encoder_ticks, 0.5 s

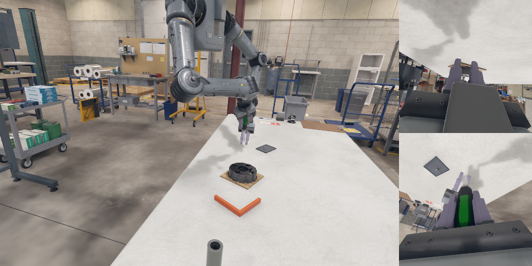R joints 20 33 -59 110 -60 -29 -5, 274 9 217, -7 57 -82, -74 -58 -34, 28. L joints 46 43 -127 89 11 5 -142, 258 128 64, 10 -70 -71, 99 14 0, 18. Torso joints 637. Base. Camera 525 -1080 549, -40 85 -34, 90 43 4
2274,2422,1382,3297,1363,1713,1995,28,2567,2540,599,3056,2177,2104,430,18,637,0,0,2048

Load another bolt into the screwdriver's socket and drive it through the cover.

2275,2426,1384,3302,1358,1717,2000,0,2567,2540,599,3056,2177,2104,430,18,637,0,0,2048
